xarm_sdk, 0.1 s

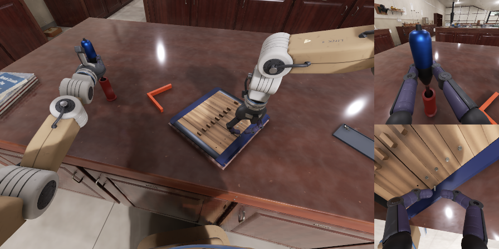R 440 -261 40, 0 0 -100, -11 -99 -1, 14, tips 0 -16 130, 0 15 131. L 756 237 203, 99 -3 -10, -3 -100 3, 17, tips 0 -8 150, 0 -42 157. Base. Head -8 50. Camera 106 -11 533, 63 -9 -77, -14 -99 0
right.set_servo_cartesian([439.6, -261.2, 40.2, -179.7, -0.1, -6.6])
right.set_gripper_position(96)
right.move_thumb(0.0, -15.9, 130.1)
right.move_index(0.0, 14.8, 130.7)
left.set_servo_cartesian([755.5, 236.7, 202.6, 162.2, -83.7, 15.9])
left.set_gripper_position(114)
left.move_thumb(0.0, -8.5, 150.2)
left.move_index(0.0, -42.0, 156.8)
base.move(0.0, 0.0, 0.0)
head.move(-8.1, 50.1)

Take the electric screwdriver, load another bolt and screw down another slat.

right.set_servo_cartesian([440.2, -259.3, 34.7, -179.7, 0.0, -7.1])
right.move_thumb(0.0, -15.9, 130.2)
right.move_index(0.0, 14.6, 130.4)
left.set_servo_cartesian([755.5, 236.7, 203.2, 163.3, -83.7, 14.8])
left.set_gripper_position(16)
left.move_thumb(1.0, -60.5, 104.2)
left.move_index(-1.0, 26.4, 138.7)
base.move(0.1, 0.2, 0.0)
head.move(-8.0, 50.1)
